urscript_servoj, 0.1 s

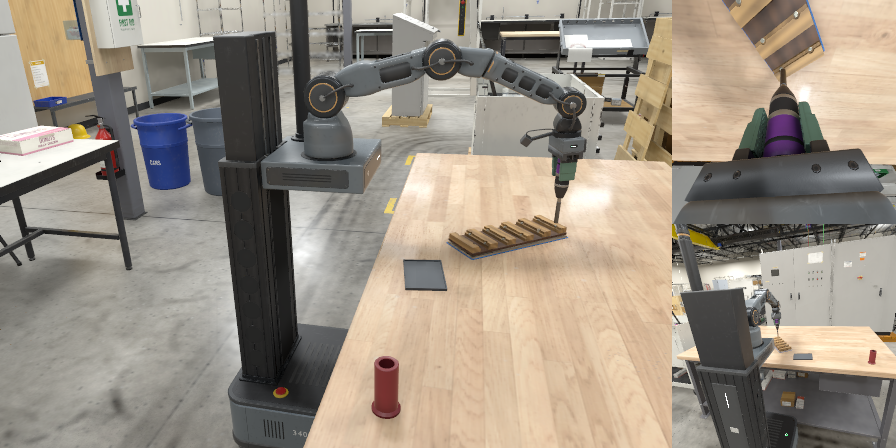R joints -4 67 48 1 62 -12, 693 43 181, 5 2 -100, -26 97 0, 36. Torso joints 584. Base. Camera 436 -1423 616, -23 90 -38, 97 24 -3
servoj([-0.0645, 1.1726, 0.8291, 0.0147, 1.0827, -0.2048])
rq_move(158)
set_torso([0.584])
set_base([0.000, 0.000, 0.0000])

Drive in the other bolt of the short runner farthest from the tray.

servoj([-0.0586, 1.1847, 0.8186, 0.0142, 1.0810, -0.2101])
rq_move(187)
set_base([0.000, 0.000, 0.0003])
